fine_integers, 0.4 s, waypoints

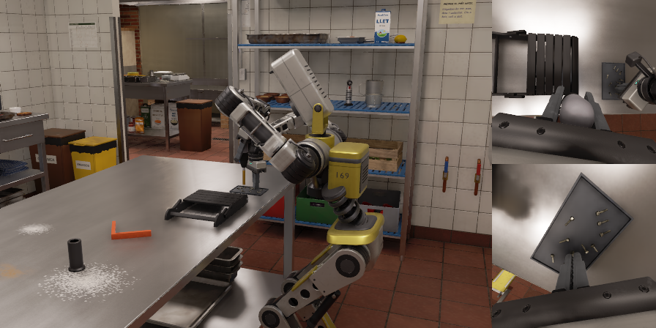R 391 -242 23, -1 0 -100, 76 -65 0, 2. L 371 -52 207, 42 -7 -91, -16 -99 0, 34. Base. Camera -442 1716 653, 40 -89 -24, -91 -41 -1
39120,-24180,2275,-28493,-13209,131,168,37143,-5184,20723,30220,-2486,6681,3443,0,0,0

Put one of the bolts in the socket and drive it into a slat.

41104,-20702,5375,-25269,-14388,-2877,9,37110,-5185,20817,30221,-2485,6682,2443,-2,0,2
